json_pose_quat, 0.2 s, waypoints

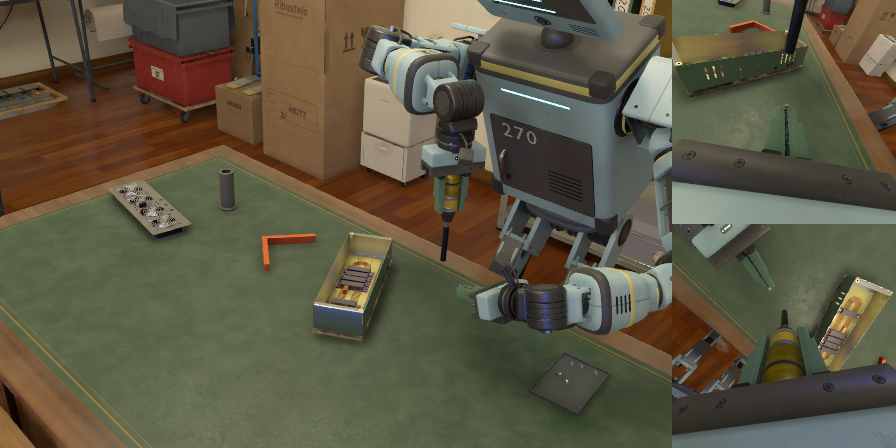R 501 46 274, 1 3 -100, 89 -45 0, 32. L 504 107 104, -16 -91 -38, -98 18 -2, 2. Base. Camera 1550 775 918, -62 -62 -48, -71 70 2
{"right": {"position": [0.501, 0.046, 0.274], "rotation": [0.008, -0.853, -0.522, -0.014], "gripper": 0.032}, "left": {"position": [0.504, 0.107, 0.104], "rotation": [0.424, 0.527, -0.641, 0.363], "gripper": 0.002}, "base": [0.000, 0.000, 0.000]}

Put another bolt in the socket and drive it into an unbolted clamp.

{"right": {"position": [0.500, 0.052, 0.265], "rotation": [0.009, -0.853, -0.522, -0.015], "gripper": 0.000}, "left": {"position": [0.501, 0.063, 0.116], "rotation": [0.489, 0.494, -0.586, 0.417], "gripper": 0.000}}
